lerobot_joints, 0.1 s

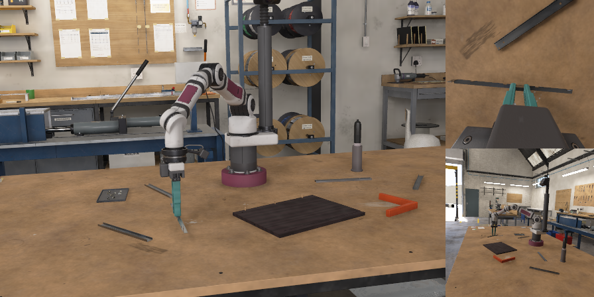R joints 33 61 60 -19 69 36, 453 -291 54, 2 -1 -100, -100 -5 -2, 17. Camera 1698 -378 447, -97 17 -18, 18 98 -3
{"j1.pos": 32.6, "j2.pos": 60.5, "j3.pos": 59.5, "j4.pos": -19.2, "j5.pos": 68.9, "j6.pos": 35.5, "grip.pos": 21}

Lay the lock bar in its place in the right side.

{"j1.pos": 28.1, "j2.pos": 55.8, "j3.pos": 67.1, "j4.pos": -16.4, "j5.pos": 65.0, "j6.pos": 27.9, "grip.pos": 0}
